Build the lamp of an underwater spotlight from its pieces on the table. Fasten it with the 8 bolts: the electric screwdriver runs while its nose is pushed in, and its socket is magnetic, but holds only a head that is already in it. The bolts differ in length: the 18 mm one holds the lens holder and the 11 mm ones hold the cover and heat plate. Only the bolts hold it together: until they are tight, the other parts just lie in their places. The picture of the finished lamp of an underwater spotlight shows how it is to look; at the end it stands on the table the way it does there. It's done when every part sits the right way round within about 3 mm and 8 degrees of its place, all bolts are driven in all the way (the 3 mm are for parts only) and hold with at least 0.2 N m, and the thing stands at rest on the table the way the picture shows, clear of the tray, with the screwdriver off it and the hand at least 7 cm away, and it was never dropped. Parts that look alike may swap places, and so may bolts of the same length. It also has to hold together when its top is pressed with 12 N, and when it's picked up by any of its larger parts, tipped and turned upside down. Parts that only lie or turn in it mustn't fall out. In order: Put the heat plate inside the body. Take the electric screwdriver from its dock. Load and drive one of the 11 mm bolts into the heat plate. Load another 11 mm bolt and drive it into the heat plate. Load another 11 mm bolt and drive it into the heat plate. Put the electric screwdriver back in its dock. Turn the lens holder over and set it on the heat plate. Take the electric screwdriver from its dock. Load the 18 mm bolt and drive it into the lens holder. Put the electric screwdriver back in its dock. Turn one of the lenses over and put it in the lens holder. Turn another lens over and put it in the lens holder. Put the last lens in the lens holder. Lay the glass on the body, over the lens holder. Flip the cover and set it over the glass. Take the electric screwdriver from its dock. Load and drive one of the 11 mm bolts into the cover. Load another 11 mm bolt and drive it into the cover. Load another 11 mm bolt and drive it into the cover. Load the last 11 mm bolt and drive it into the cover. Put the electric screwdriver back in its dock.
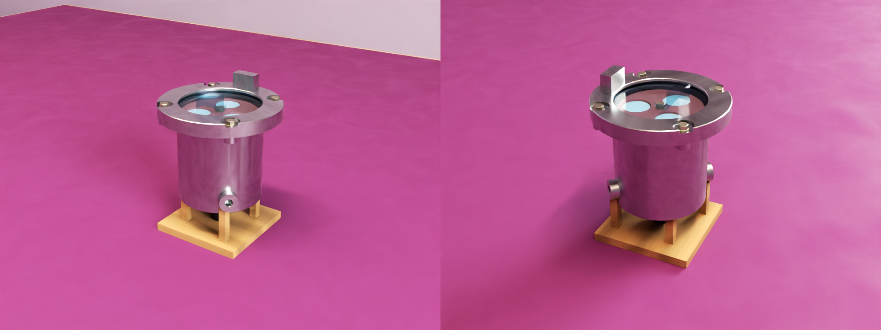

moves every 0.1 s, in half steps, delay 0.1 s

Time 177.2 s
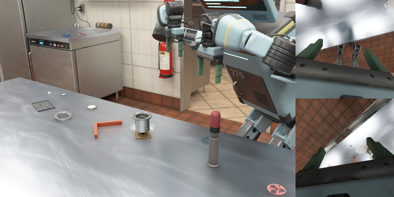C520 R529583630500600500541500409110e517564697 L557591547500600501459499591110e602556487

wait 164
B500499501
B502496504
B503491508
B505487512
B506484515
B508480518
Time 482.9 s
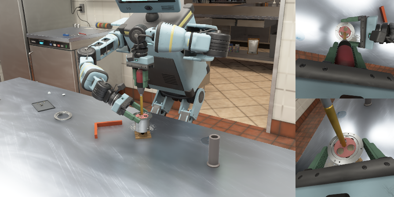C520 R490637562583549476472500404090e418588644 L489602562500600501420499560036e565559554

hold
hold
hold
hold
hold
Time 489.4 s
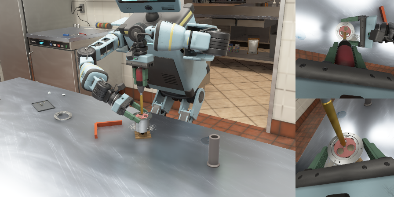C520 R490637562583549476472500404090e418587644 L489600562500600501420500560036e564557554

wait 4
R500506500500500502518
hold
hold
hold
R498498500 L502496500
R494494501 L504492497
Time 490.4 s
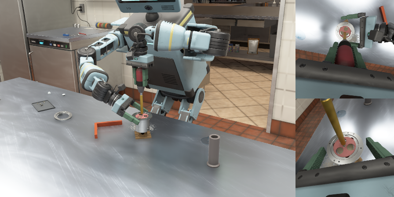C520 R490638562583550476472500404108e418587644 L489600562500600501420500560036e564557554

R486486504 L509482493
R477474508 L518470483
R466466514 L527460476
R455460525499498506500 L537456466
R446462541498498512500 L546458456
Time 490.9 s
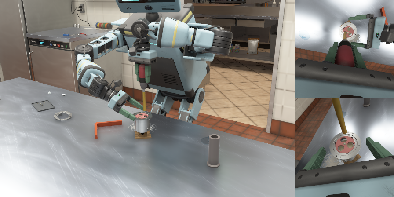C520 R485632564583550476472500404108e413584647 L493594559500600501420499560036e568556554

R440466558499496518500 L551470453e544492507
R434472571499492522500 L555482451
R433474575498492527500e450422554 L559490448
R436478579498492529500 L560498446
R434474579500490528500 L560498446
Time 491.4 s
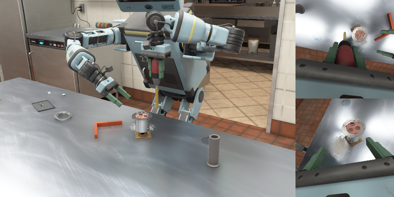C520 R468624580573564478476493403108e398566660 L507588545500600501420499560036e580555556

R432474580500488528500e471428561 L560500446
R430474580500488528500 L558500444
R429474578500490528500 L558500442
R430480580502490528500e485446571 L562504444
R430472580502488528500 L562496446e526512510
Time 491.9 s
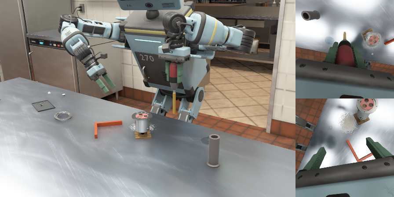C520 R450617602556581483488488402108e389547678 L524588530500600502420499560036e590557559

R428472582504488528500 L564496445498500500500
R426468581502488528500e482482580 L560492444
R426476581504488526500e478508580 L560500444
R425474579506488525500e482514580 L560500444
R430470580506486527500e486516577 L560504446
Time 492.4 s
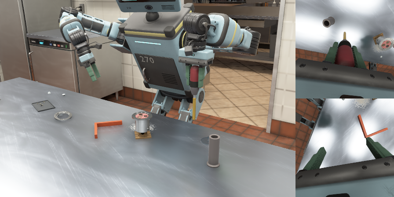C520 R430609624535593489501488401108e385540700 L541588514500600501420499560036e596559561

R430466580506486527500e488522575 L557506449
R425470579506488527500 L549514454
R423474579506488527500e495526570 L540522461
R431474574508488525500 L526522474
R439476564507490521500e500528553 L514518486
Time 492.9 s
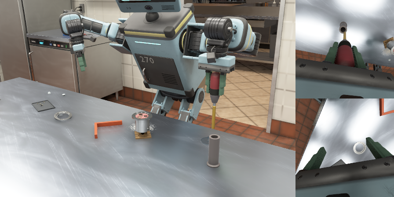C520 R411601645512599496515494401108e382546722 L556591501500600501420500560036e597560561

R459482545506492515500 L505512495
R476490526504496510500 L502504498
R489494510503498504500
hold
hold
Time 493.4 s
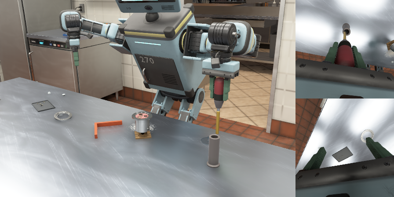C520 R401597656500600500521500402108e383550730 L558594499500600500420500560036e597561561

hold
hold
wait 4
L498502502
L494506503
L492516503
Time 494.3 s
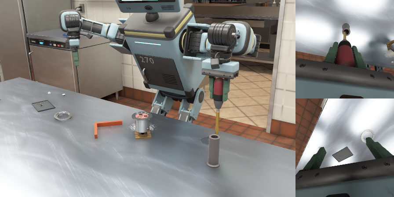C520 R401597656500600501521501402108e382550730 L557595499500600500420500560036e597561561

L492530503
L496546503
L498558502
L500564500e511514504
L500562498
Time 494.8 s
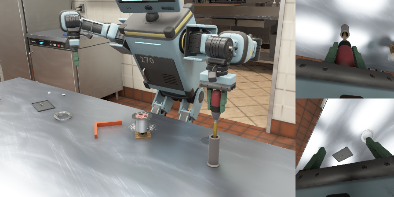C520 R401597656500600501521501402108e382550730 L556607500500600500420500560036e599565562

L500554500
L500546502
L500532500
L500522500
L500518500
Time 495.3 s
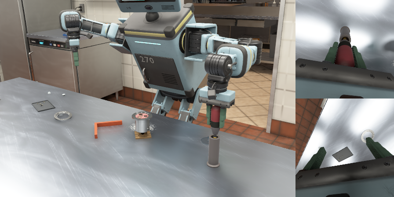C520 R401597656500600501521501402108e383550730 L556620499500600500420500560036e600568562

L500518502
L500512502
L500506500
L500502500
hold
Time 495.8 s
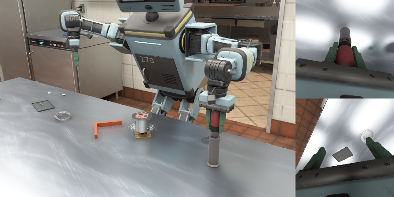C520 R401597656500600501521501402108e383550730 L556624499500600500420500560036e600570562

hold
hold
L500500500500500500518
hold
hold
hold
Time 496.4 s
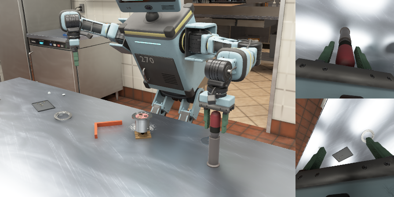C520 R401597656500600501521501402108e383550730 L556624499500600500420500560054e600570562

hold
L500490500
L500476500
L500454500
L500432500
L498418498
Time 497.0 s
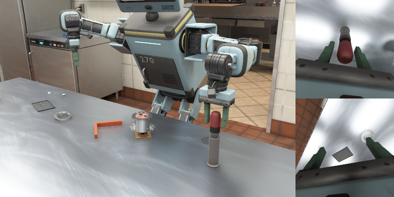C520 R401597656500600501521501402108e383550730 L556617499500600500420500560054e600569562

L496416499e487468496
Re498508500 L496432501
L498454500e491482497
R500500502500500500500 L502480500
R500496500 L500488500
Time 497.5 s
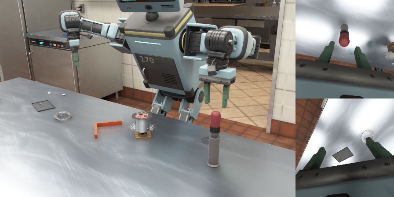C520 R401596656500600500521500402108e382551730 L555599499500600500420500560054e597563561

L502504502
hold
hold
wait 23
R498502502500502500500
R491508509500506500500
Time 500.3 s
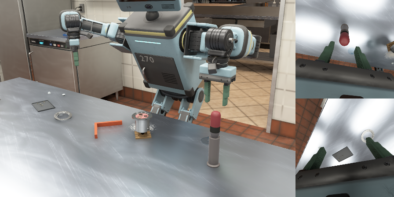C520 R401597656500600500521500402108e382550730 L555599499500600500420500560054e597562561

R479516522500514500493
R462528538500526500500
R446540553500536500487
R439546560500542500500
R435550565500546500493
